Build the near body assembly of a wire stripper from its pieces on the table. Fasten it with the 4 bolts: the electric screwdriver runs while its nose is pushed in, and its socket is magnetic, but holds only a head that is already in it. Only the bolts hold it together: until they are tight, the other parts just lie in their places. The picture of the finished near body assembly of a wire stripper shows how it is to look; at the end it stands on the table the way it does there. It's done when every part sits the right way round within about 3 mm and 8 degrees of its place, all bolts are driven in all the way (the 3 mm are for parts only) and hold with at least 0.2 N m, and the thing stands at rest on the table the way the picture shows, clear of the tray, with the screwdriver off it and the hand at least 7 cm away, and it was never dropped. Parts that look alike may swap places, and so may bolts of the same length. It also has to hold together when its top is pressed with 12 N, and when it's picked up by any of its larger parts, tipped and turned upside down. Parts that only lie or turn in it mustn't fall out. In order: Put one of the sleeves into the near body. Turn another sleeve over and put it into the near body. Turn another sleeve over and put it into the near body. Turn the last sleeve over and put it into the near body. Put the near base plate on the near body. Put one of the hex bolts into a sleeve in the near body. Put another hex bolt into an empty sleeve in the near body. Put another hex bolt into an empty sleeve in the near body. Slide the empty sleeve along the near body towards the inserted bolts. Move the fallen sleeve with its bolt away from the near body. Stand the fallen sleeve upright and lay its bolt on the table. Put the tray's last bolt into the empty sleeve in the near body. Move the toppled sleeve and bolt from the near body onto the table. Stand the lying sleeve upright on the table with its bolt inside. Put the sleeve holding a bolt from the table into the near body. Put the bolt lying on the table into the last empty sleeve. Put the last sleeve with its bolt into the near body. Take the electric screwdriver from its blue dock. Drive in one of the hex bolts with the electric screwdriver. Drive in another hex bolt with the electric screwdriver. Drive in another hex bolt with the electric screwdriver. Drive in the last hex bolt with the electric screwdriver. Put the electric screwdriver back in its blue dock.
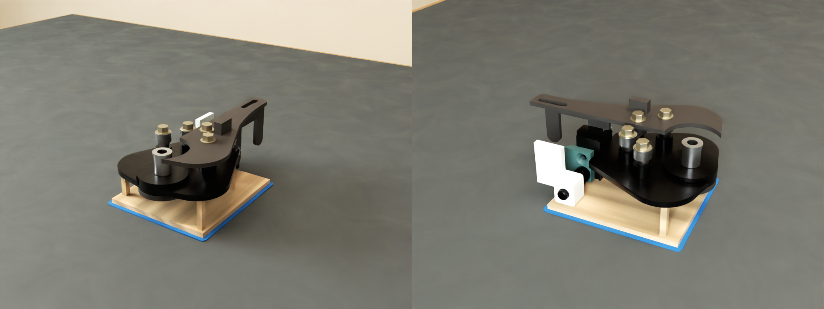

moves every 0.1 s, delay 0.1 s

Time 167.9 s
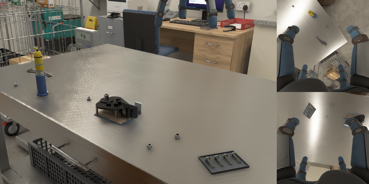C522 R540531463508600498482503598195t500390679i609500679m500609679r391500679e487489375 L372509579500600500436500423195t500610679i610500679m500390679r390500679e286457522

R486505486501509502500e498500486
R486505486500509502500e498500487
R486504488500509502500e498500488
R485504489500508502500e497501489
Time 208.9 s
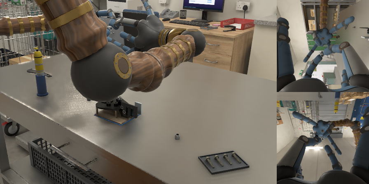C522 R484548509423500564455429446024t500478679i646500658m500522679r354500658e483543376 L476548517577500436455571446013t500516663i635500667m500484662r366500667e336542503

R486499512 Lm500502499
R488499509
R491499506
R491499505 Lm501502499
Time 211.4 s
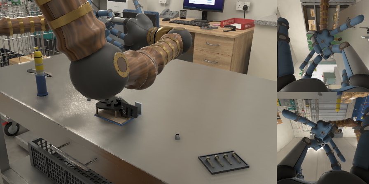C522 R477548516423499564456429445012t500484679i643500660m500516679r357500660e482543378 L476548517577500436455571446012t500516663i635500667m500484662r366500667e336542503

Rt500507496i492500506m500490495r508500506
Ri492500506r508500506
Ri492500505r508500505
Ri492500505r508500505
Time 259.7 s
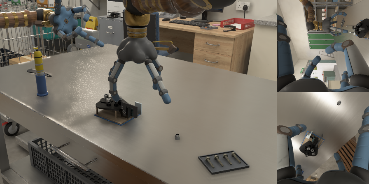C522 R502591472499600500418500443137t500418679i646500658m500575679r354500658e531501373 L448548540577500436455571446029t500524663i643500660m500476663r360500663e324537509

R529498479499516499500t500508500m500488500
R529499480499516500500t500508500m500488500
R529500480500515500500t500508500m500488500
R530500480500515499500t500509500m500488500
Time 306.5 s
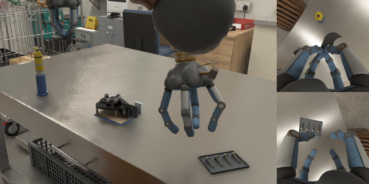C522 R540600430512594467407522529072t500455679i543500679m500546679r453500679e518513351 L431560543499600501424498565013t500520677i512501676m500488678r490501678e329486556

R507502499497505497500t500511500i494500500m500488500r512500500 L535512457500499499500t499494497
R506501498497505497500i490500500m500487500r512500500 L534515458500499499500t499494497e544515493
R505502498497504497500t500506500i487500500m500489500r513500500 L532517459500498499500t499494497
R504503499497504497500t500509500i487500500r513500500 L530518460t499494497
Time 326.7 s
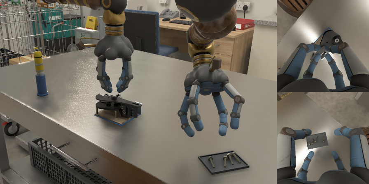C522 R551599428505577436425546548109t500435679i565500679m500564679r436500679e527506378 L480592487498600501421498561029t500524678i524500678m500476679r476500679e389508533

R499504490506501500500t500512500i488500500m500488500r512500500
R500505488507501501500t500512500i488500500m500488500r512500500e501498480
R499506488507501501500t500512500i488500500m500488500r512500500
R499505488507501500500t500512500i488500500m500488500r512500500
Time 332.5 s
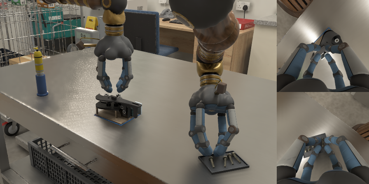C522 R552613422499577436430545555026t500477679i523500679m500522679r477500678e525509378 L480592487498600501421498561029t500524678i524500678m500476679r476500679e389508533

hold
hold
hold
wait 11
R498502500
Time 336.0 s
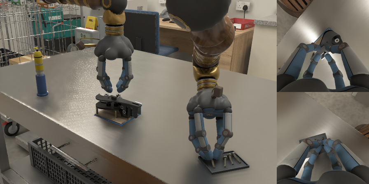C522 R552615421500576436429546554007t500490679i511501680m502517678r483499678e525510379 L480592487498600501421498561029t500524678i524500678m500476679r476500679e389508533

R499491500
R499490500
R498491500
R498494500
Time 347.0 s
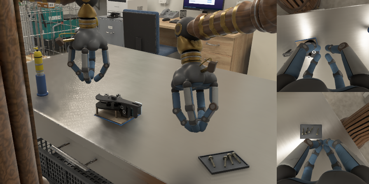C522 R541600435507587451410527535006t500490679i511501680m500516678r484500677e579503380 L455590507498600499400498503029t500524678i524500678m500476678r476500679e354505483

R483491514509487507500 L483495526501497499500t500493497i490500495m500511495r511500495
R484492516509486507500 L481496526500497500500t500492496i488500494m500512494r512500494
R484492517509486507500 L481496526500496500500i492500496
R484491516509486507500 L480496526501496500500t500506504i509500505m500491505r491500505e491492504
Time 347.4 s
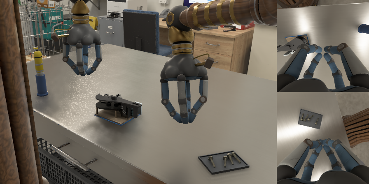C522 R534597442506593465402513517006t500490679i511501680m500516678r484500677e580500381 L447588518499600499400499498010t500517675i514500673m500487673r487500673e350503484

R484491515509486507500 L480499525501497499500t500508505
R484491515509486507500 L481504523500497499500
R483490515509486507500 L485510517500497500500
R484490515509486507500 L491517511
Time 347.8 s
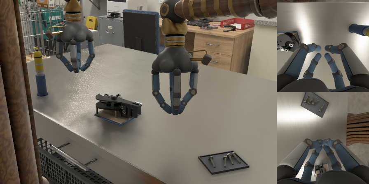C522 R527593450502597478400501496006t500490679i511501680m500516678r484500677e582498381 L439589529500600499400500493027t500524679i523500678m500477679r477501679e346501484

R485491515509486507500 L496519505m500499500
R485490515509486508500 L498514501
R485490515509487508500 L498508499
R483491516510487507500 L498503498
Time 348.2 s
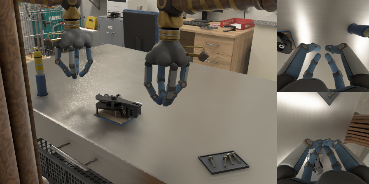C522 R520589457494599490404492474006t500490679i511501680m500516678r484500677e583496381 L437596531500600499400499492028t500524679i524500679m500476679r477501679e348504483

R482491516510486507500
R483492516509486507500
R484494516507486508500
R484496517504486509500
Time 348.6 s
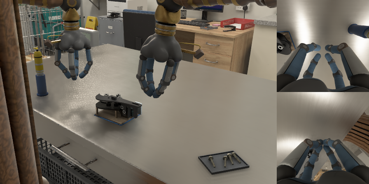C522 R512586465484599501413487453006t500490679i511501680m500516678r484500677e583495382 L437596531500600500400500492028t500524679i524500679m500476679r477501679e348504482

R484497517501486510500
R484497518500486511500
R484497518499486511500
R483498517499486510500
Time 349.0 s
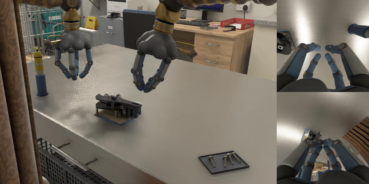C522 R505585473469595497428475435006t500490679i511501680m500516678r484500677e582495392 L437597531500600500400500492028t500524679i524500679m500476679r477501679e348504482

R483499516499486510500
R483499517499486511500
R484499517499486511500
R485499517499486511500
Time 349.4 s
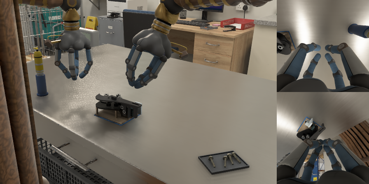C522 R497585480456589486449463422006t500490679i511501680m500516678r484500677e578497403 L437597531500600500400500492028t500524679i524500679m500476679r477501679e347504482

R485500517499485510500
R484501517499485510500
R485503517499486510500
R487506514499486510500
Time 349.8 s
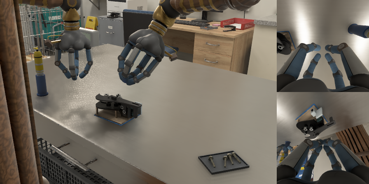C522 R490585487447581473475455415006t500490679i511501680m500516678r484500677e570501417 L437597531500600500400500492028t500524679i524500679m500476679r477501679e347504482

R488509511499488509500e478506531
R489513510499493505500
R491516507500497502500
R494518502
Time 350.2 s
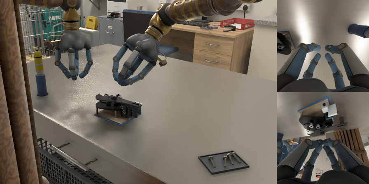C522 R485590493444574463493451413006t500490679i511501680m500516678r484500677e561504427 L437597531500600500400500492028t500524679i524500679m500476679r477501679e347504482

R498514500
R499506499 L499499499
hold
hold
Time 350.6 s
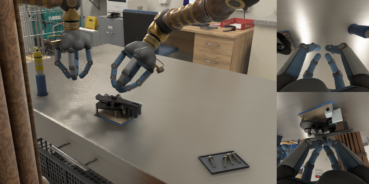C522 R485595493443573463494451413006t500490679i511501680m500516678r484500677e559506427 L437596531500600500400500492028t500524679i524500679m500476679r477501679e347504482

R499499499
hold
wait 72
Rt500503499i494499497m500498499r501500500
R501493497501504498500t500509495i485499491m500489494r511500495
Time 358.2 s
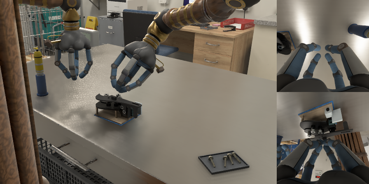C522 R485595493443574463493451413006t500490679i511501680m500516678r484500677e559506427 L437597531500600500400500492028t500524679i524500679m500476679r477501679e347504482

R503486495503509495500t500516490i475499483m500480487r519500488
R507485490503513492500t500517489i473498481m500478486r521500486e522491476
R510490484502515491500t500496501i503498500m501503503r496499503
R514495482501516491500t500496501i503498500m501500503r500499503
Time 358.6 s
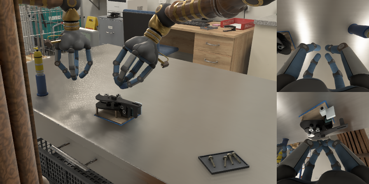C522 R488590489447581476472457414001t500491678i510502679m499512676r488500676e569503416 L437596531500600500400500492028t500524679i524500679m500476679r477501679e347504482

R516497482500516491500t500496501i503498500m501501503r499500503
R517498482500515490500e516490475
R517500481500515490500t500499500
R517500480500515490500
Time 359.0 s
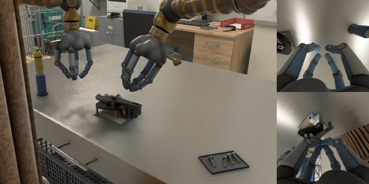C522 R496590482455589489447463424007t500487679i513500679m500513679r486500679e577499402 L437596531500600500400500492028t500524679i524500679m500476679r477501679e347504482

R518499479500515490500t500499500i501500500m500501500r499500500
R517499479500515490500
R516499479500515490500t500499500
R515499480500515490500i501500500
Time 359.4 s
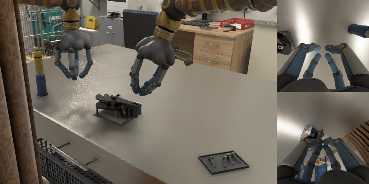C522 R505590474467594499425474439008t500486679i514500679m500514679r486500679e582497389 L437596531500600500400500492028t500524679i524500679m500476679r477501679e347504482

R515499481500515490500t500499500m500501500
R516500482499515490500t500499500i501500500r499500500
R516502482498515491500
R517503482495515492500
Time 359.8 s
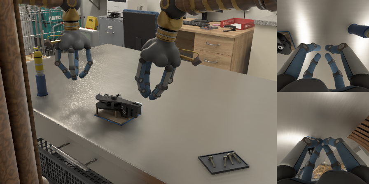C522 R513591466482598505410485459010t500485679i515500679m500515679r485500679e583496380 L437597531500600500400500492028t500524679i524500679m500476679r477501679e348504482

R517503482493515492500t500499500i501500500m500501500r499500500
R517504482492515493500
R517505481491515494500
R517505481491515493500
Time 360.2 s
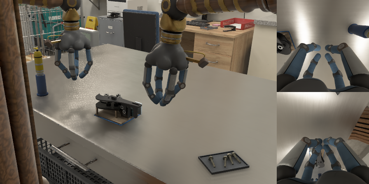C522 R521593458492600497402491482012t500484679i516500679m500516679r484500679e583497376 L437597531500600500400500492028t500524679i524500679m500476679r477501679e348504482

R516504482491515493500i501500500r499500500
R516504483491515493500
R516504483491515493500
R516505483492515494500
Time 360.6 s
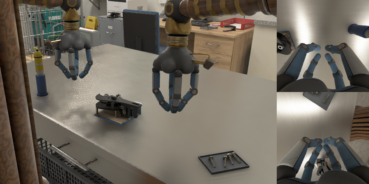C522 R529595450500599485400501506012t500484679i516500679m500516679r484500679e582498375 L437597531500600500400500492028t500524679i524500679m500476679r477501679e348504482

R517505482492515494500t500499500m500501500
R518505480491515493500
R518506480491515493500
R518507481492515493500
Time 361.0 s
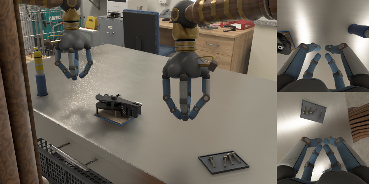C522 R538598442504596472405512528014t500483679i516500679m500517679r483500679e581499373 L437596531500600500400500492028t500524679i524500679m500476679r477501679e348504482

R517506482492515493500t500499500i501500500m500501500r499500500
R517506482491515494500
R517506483491514494500
R515508485492513494500
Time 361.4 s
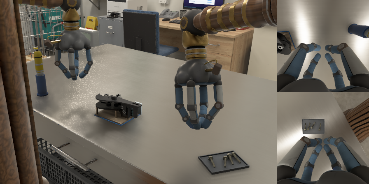C522 R546601434505591459415526547015t500482679i517500679m500517679r483500679e580501372 L437597531500600500400500492028t500524679i524500679m500476679r477501679e348504482

R513511487494512494500
R509515491496508496500
R504518495
R500514498
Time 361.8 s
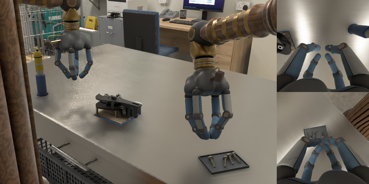C522 R551607430505588453423533555015t500482679i517500679m500517679r483500679e578504372 L437596531500600500400500492028t500524679i524500679m500476679r477501679e348504482

hold
hold
hold
R499499499
hold
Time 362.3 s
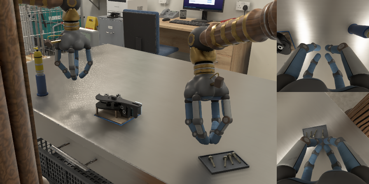C522 R551609430505588453423534555015t500482679i517500679m500517679r483500679e578505373 L437597531500600500400500492028t500524679i524500679m500476679r477501679e348504482

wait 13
R499501495497500500500t500497500i503500500m500503500r497500500
R500505488491500499500
R500507483488501499500t500495500i505500500m500505500r495500500
R500508482487501499500i504500500m500504500r496500500
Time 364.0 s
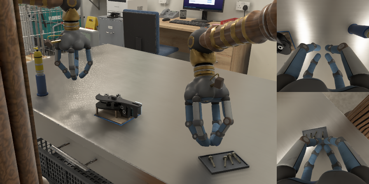C522 R551610427506584446424539552020t500480679i519500679m500520679r480500679e577506376 L437596531500600500400500492028t500524679i524500679m500476679r477501679e348504482

R500506486489500499500
Ri502500500
R499501498
R499505499
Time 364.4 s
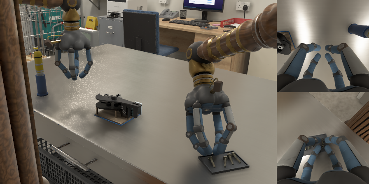C522 R552612422506576436424545547026t500477679i523500679m500523679r477500679e575508380 L437597531500600500400500492028t500524679i524500679m500476679r477501679e348504482

R499507499
R499506500
R499504500t500505500i495500500m500495500r505500500
R499503499
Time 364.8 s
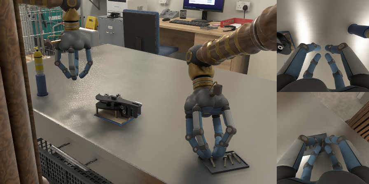C522 R552615422506576436424545547026t500477679i523500679m500523679r477500679e574509381 L437597531500600500400500492028t500524679i524500679m500476679r477501679e348504482

R499503499t500505500i495500500m500495500r505500500
R499502499t500505500i494500500m500495500r505500500
R499501499t500505500i495500500m500501500r499500500
R499501499t500505500i494500500r499501500
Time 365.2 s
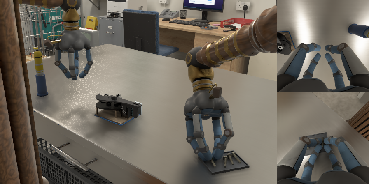C522 R551617422506577436424545547014t500484679i517500679m501517679r482499679e574509381 L437596531500600500400500492028t500524679i524500679m500476679r477501679e348504482

Rt500505500i494500500
Rt500505500i494500500
Rt500505500i493500500m498502501
Rt500503499i497499498m498501500r500502500
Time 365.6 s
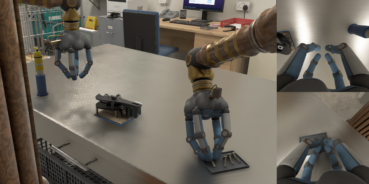C522 R551617422506577436424545547009t500489680i512501680m502517678r482498678e574509381 L437597531500600500400500492028t500524679i524500679m500476679r477501679e348504482

Rt500503498i494499496m498498499r503502499
hold
R499499500t500502498
R499497499
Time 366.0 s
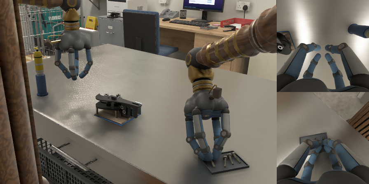C522 R551617422506577436424545547007t500490679i511502680m502517678r483499678e574509381 L437597531500600500400500492028t500524679i524500679m500476679r477501679e348504482

R499495499
R499493499
R499492499
R499491499
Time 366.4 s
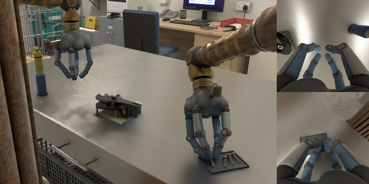C522 R551615422506577436424545547008t500490679i511502679m501517678r483499678e575508380 L437597531500600500400500492028t500524679i524500679m500476679r477501679e348504482

R498490499
R499490499
R500492499
hold
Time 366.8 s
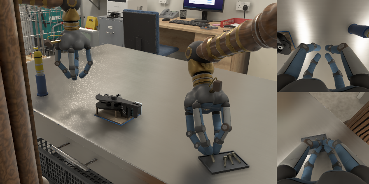C522 R551611422506577436424545547008t500490679i511502679m501517678r483499678e576507379 L437597531500600500400500492028t500524679i524500679m500476679r477501679e348504482

hold
hold
hold
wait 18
R499497501
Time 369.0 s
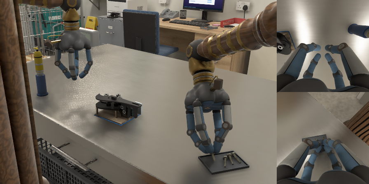C522 R551611422506577436424545547008t500490679i511502679m501517678r483499678e576507379 L437597531500600500400500492028t500524679i524500679m500476679r477501679e348504482

R498492505502497500500
R499487510504494500500
R501487516507490501500
R502490521509486502500
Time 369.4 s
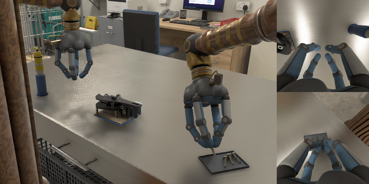C522 R552607427511580441420542543008t500490679i511502679m501517678r483499678e578504380 L437597531500600500400500492028t500524679i524500679m500476679r477501679e348504482

R502491522510485502500
R500490521510485502500
R497489520510485502500
R493490519510485504500
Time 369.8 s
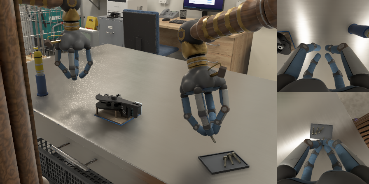C522 R552603437520588457410534528008t500490679i511502679m501517678r483499678e581498382 L437597531500600500400500492028t500524679i524500679m500476679r477501679e348504482

R490490517509485506500
R486490515508485507500
R483491514507485508500
R482491514507485509500
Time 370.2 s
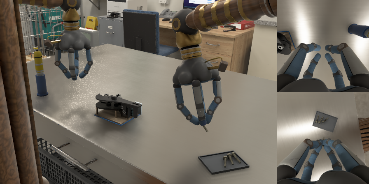C522 R547599445518594473403521509008t500490679i511502679m501517678r483499678e584494381 L437597531500600500400500492028t500524679i524500679m500476679r477501679e348504482

R481490514507486509500
R480490514507486509500
R480490513507485508500
R480490513507485508500
